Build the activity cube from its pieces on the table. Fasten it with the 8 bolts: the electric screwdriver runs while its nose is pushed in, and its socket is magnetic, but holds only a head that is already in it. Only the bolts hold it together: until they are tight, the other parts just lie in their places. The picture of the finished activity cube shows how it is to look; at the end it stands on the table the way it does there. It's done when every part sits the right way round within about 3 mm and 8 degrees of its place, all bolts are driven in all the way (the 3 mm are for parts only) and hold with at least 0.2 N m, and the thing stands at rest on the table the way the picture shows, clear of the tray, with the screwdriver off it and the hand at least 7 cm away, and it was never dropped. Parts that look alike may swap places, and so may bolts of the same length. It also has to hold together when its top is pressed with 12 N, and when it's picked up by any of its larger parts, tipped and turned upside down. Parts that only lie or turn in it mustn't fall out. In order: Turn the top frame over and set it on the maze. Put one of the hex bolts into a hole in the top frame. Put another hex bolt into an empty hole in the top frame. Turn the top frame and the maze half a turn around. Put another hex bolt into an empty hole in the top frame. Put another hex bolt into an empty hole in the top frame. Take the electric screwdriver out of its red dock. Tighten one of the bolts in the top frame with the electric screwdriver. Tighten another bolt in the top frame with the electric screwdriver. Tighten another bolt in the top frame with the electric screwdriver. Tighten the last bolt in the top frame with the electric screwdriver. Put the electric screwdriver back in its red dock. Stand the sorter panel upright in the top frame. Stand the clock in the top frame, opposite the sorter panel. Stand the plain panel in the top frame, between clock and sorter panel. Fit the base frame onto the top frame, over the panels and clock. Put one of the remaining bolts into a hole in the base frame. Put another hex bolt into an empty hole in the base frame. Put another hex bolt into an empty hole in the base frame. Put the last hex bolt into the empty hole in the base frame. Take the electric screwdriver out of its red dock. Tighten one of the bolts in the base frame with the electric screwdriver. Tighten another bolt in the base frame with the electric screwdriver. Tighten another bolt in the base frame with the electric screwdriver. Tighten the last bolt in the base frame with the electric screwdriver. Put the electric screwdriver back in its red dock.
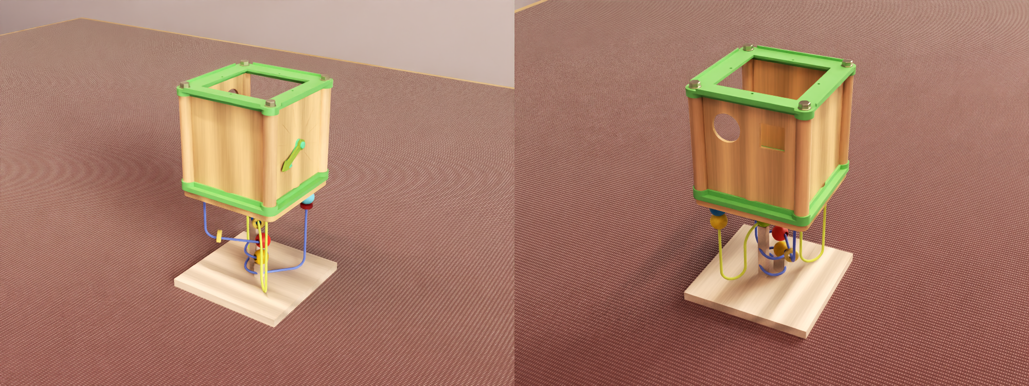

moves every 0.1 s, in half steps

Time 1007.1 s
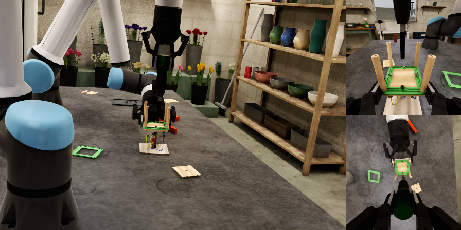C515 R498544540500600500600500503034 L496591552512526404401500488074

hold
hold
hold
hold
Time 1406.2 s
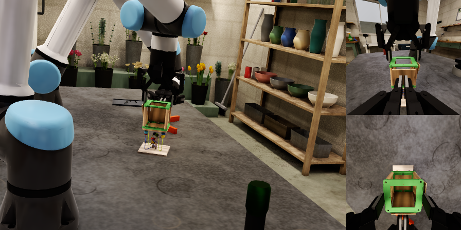C515 R497573548499600502401499512074 L500578567487509401401500513003

hold
hold
hold
hold
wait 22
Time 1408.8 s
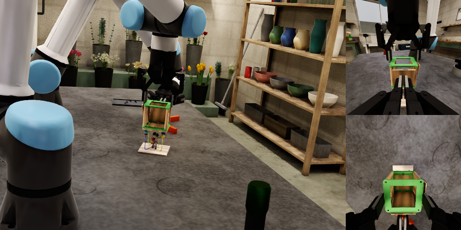C515 R497573548499600502401499512074 L500578567487509401401500513003

hold
hold
hold
hold
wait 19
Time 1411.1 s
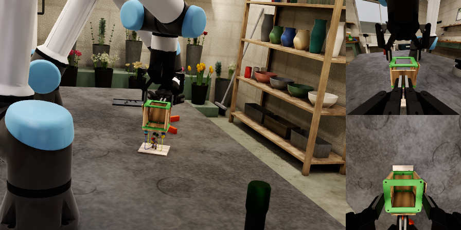C515 R497573548499600502401499512074 L500578567487509401401500513003

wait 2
L500500496
R500502500503500501500 L497500490
R500502500504500500500 L497500486500498500500
R500502500506500499500 L499500485
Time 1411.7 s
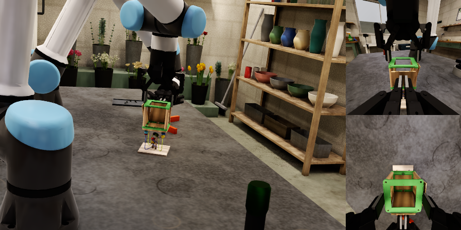C515 R497573548499600503401499512074 L500578565487509401401500513003

R500502500506500499500 L500500487
R502502499506500499500 L498502488500498500500
L496502488
R500502500504500500500 L499500489
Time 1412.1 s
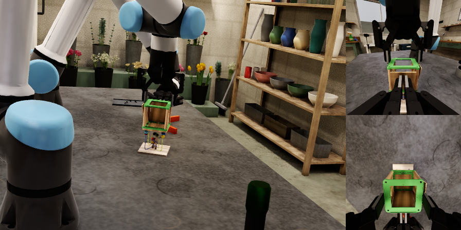C515 R498573548500600506401499512074 L499578562489509401401500511003

L500500491
R500504500 L499500494
hold
hold
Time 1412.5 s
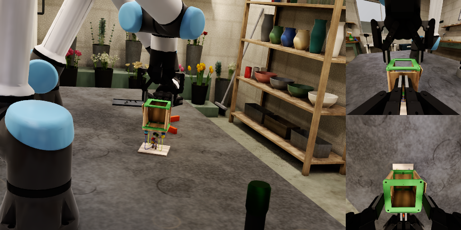C515 R498573548500600507401499512074 L499578561489509401401500511003

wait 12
R501504502
R501504502500498500500
R500502504
R501500506498500501500
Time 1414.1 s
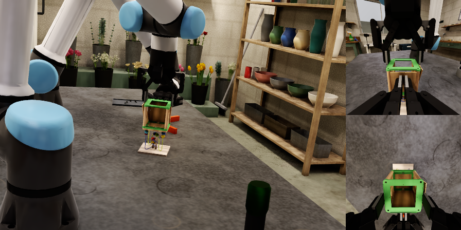C515 R498573548500600506401499511074 L499578561489509401401500511003

R501500506498500501500
R501500506498500501500
hold
R501500502500498500500
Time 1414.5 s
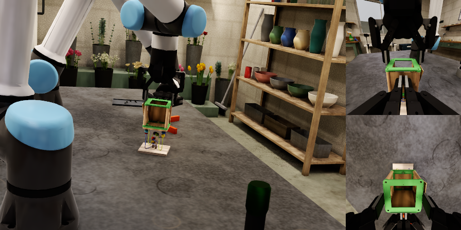C515 R498572549499600504401499512074 L499578561489509401401500511003

R501502502498498501500
R501502502497500499500
R500502500496500500500
R500502500496500500500
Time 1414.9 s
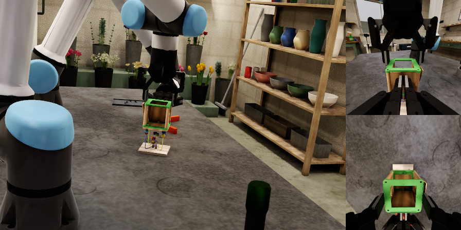C515 R498573549499600502401499511074 L499578561489509401401500511003

R500502500496500500500
hold
R500504500 L501500497
hold
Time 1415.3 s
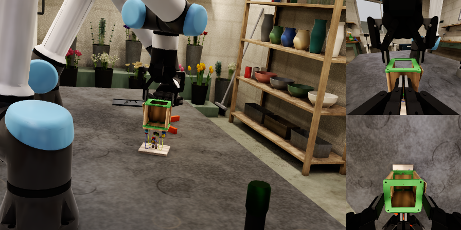C515 R498573549499600501401499511074 L499578561489509401401500511003

hold
hold
hold
L500500496
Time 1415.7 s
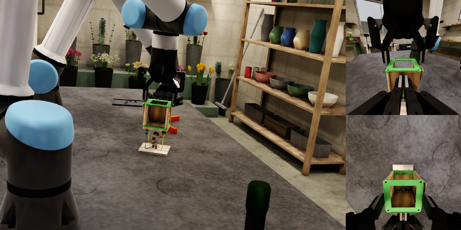C515 R498573549499600501401499511074 L499578561489509401401500511003

hold
hold
L498500496
hold
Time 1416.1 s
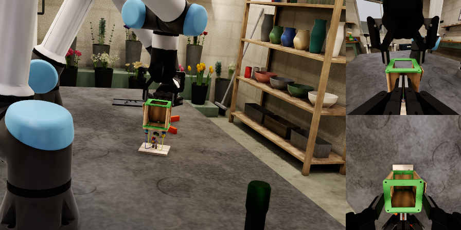C515 R498573549499600500401499511074 L499578560489509401401500511003

L498500496
hold
R498502501498500501500 L500500500
L499500503
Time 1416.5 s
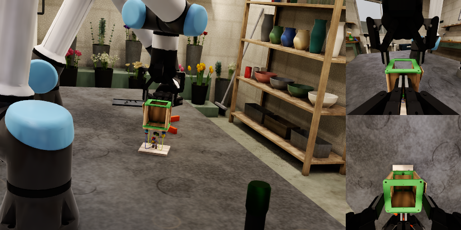C515 R498573549499600500401499511074 L499578560489509401401500511004

L500500509500500500497
R499502498500500500500 L502500517500500500503
R498504496502500499500 L502500521
R497504495 L502500521
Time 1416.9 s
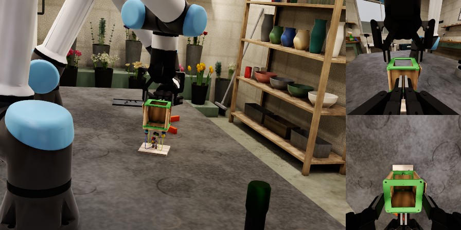C515 R498573549499600501401499511074 L499578564489509401401500511003

R499504494502500499500 L502500520
L501500515
R499504498500500500500 L501500511
R499504498
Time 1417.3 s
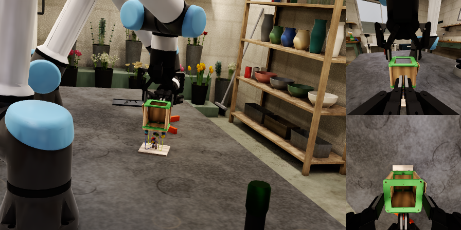C515 R498573548500600502401499511074 L500578567489509401401500511003

hold
hold
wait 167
R502504499500500500500
hold
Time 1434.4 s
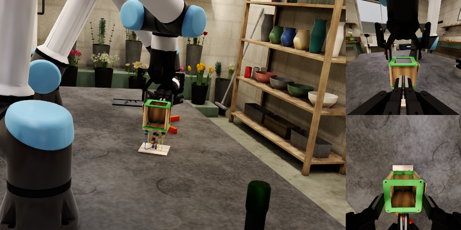C515 R498573548499600503401499511074 L500578567489509401401500511003

R502502499500500500500
R500502500
hold
R501500502
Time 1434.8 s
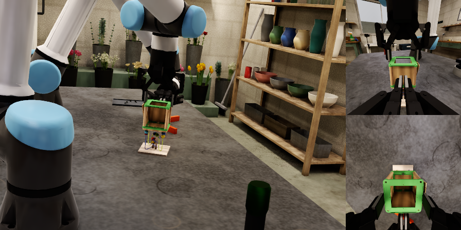C515 R498573548499600503401499511074 L500578567489509401401500511003

R500500504496500500500
R500500509493500499500
R500498509493500499500
R502498508494500501500
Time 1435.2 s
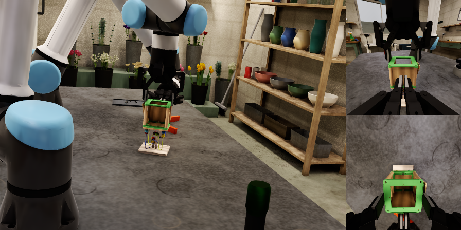C515 R498573549499600499401499511074 L500578567489509401401500511003

R501498506
R500498504
R501498502504500498500
hold
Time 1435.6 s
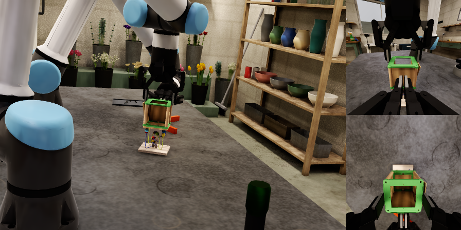C515 R498572550499600498401499511074 L500578567489509401401500511003

R500498500504500500500
R500500500
hold
R501500497502500499500
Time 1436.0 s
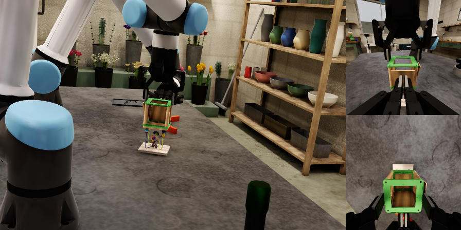C515 R498572550499600500401499511074 L500578567489509401401500511003

R500502496504500500500
R499502494506500499500
R498504492506500499500
R500504491506500499500
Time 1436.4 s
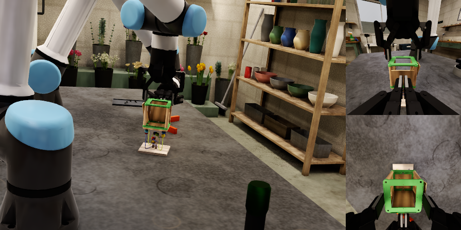C515 R498573549500600504401499511074 L500578567489509401401500511003

R499504494502500499500
R500504496496500497500
R500504500494500497500
R500504500495500498500
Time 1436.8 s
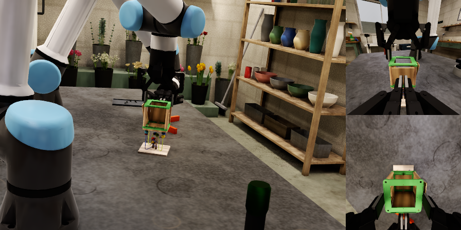C515 R498573548501600502401501511074 L500578567489509401401500511003

R502502499
R502500499499500503500
R506498499500500504500
R509496500501500506500
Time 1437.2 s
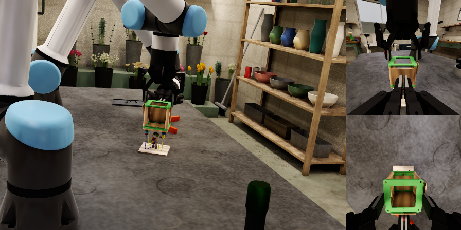C515 R498573548499600501401499511074 L500578567489509401401500511003

R511496499501500506500
R508496498501500506500
R504498500
R503498501499500498500
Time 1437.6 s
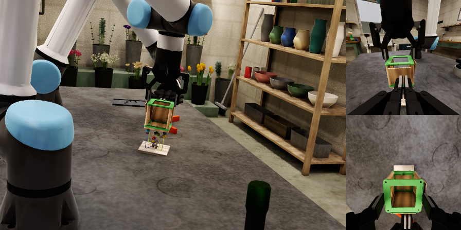C515 R500572547495600502401495511074 L500578567489509401401500511003

hold
R500500500500500496500
R500500500
hold
